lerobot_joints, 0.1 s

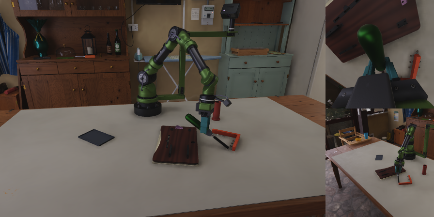R joints -50 36 -25 96 -5 54 131, 419 219 69, 15 -8 -99, -84 52 -17, 32. Camera 1257 -93 507, -92 14 -36, 15 99 0
{"j1.pos": -50.1, "j2.pos": 36.1, "j3.pos": -25.4, "j4.pos": 95.5, "j5.pos": -5.0, "j6.pos": 53.8, "j7.pos": 131.5, "grip.pos": 35}

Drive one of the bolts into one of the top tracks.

{"j1.pos": -53.8, "j2.pos": 35.9, "j3.pos": -27.7, "j4.pos": 97.1, "j5.pos": -8.1, "j6.pos": 51.0, "j7.pos": 134.0, "grip.pos": 24}
